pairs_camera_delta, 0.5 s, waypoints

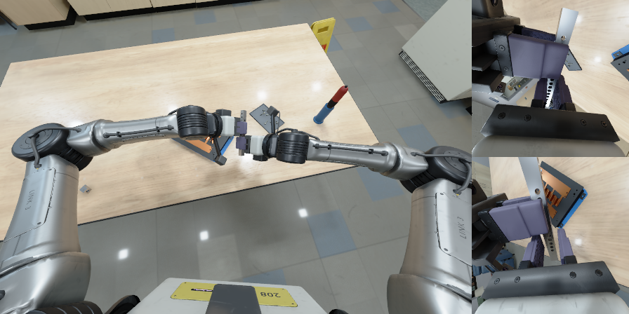R 25 -47 525, -68 -14 72, 73 -7 68, 27. L 17 -95 517, 72 -7 69, -69 -14 71, 14. Base. Camera 644, 0 -36 -93

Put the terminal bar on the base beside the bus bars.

R: position x=+28 y=+4 z=-19 rotation rx=-0.5 ry=+2.2 rz=-1.3 | L: position x=-3 y=-1 z=+4 rotation rx=-0.5 ry=-1.2 rz=+1.0 grip=-13
